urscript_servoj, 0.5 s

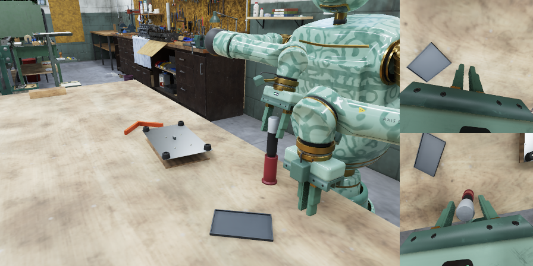R joints 111 4 -94 114 117 -107 144, 394 45 931, 26 0 -97, 0 -100 0, 55. L joints 78 53 -64 101 120 -123 86, 519 302 872, -1 1 -100, -1 100 1, 12. Torso joints 238. Base. Camera 958 655 1251, -44 -82 -37, -88 48 -2
servoj([1.9428, 0.0730, -1.6438, 1.9944, 2.0346, -1.8710, 2.5203]) # right
rq_move(127) # right
servoj([1.3660, 0.9278, -1.1148, 1.7591, 2.0898, -2.1456, 1.5055]) # left
rq_move(226) # left
set_torso([0.238])
set_base([0.000, 0.000, 0.0000])

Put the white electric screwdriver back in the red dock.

servoj([2.1105, 0.0847, -1.5348, 1.9338, 2.2709, -1.9378, 2.4774]) # right
servoj([1.3504, 0.9208, -1.0960, 1.7532, 2.0883, -2.1595, 1.5086]) # left
set_base([0.000, 0.000, 0.0001])
